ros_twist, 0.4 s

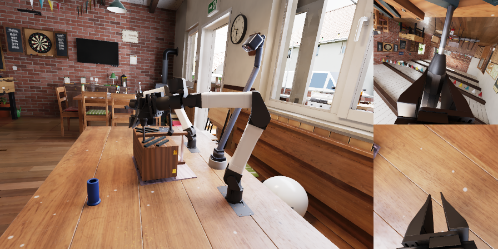R 468 -463 105, 29 33 -90, 76 -65 1, 22. L 423 67 297, 82 -52 -21, 53 85 -2, 34. Camera 474 923 483, -28 -93 -24, -96 27 7

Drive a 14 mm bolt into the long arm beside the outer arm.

right_twist: {linear: {x: -0.127, y: -0.178, z: -0.041}, angular: {x: -0.05, y: 0.34, z: -0.50}}
right_gripper: {position: 0.022}
left_twist: {linear: {x: -0.001, y: 0.001, z: 0.003}, angular: {x: 0.00, y: -0.01, z: 0.00}}
left_gripper: {position: 0.023}
